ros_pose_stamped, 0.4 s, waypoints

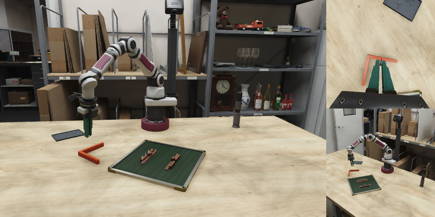R 317 -330 851, -20 -11 -97, -79 60 10, 6. Camera 1264 -126 1212, -96 13 -25, 13 99 2
pose: {position: {x: 0.3167, y: -0.3301, z: 0.8514}, orientation: {x: 0.446, y: -0.887, z: 0.002, w: 0.114}}
gripper: {position: 0.0058}

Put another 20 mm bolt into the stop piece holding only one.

pose: {position: {x: 0.4001, y: -0.1922, z: 0.8539}, orientation: {x: 0.526, y: -0.845, z: -0.077, w: -0.048}}
gripper: {position: 0.0000}
